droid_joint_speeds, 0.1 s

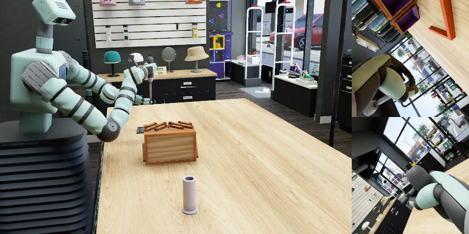R joints 52 11 -31 109 41 -42 115, 498 137 354, -8 99 11, 100 8 -1, 0, tips 11 45 98, 17 27 97, 5 36 64. L joints 48 45 -63 132 1 -91 23, 501 102 178, 90 41 -18, -42 91 0, 0, tips 15 -34 90, 16 -44 92, 6 -36 58. Torso joints 210. Base. Camera 354 -1507 543, 16 95 -27, 99 -17 -3

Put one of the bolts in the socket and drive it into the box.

[-0.04, 0.00, -0.01, 0.04, -0.02, 0.00, 0.00, 1.00, 0.000, 0.000, 0.000, -0.010, 0.011, 0.001, 0.000, 0.000, 0.000, 0.00, 0.00, 0.01, 0.01, 0.01, 0.00, 0.00, 1.00, 0.000, 0.000, 0.000, 0.000, 0.000, 0.000, 0.000, 0.000, 0.000, 0.000, 0.000, 0.000, 0.00]
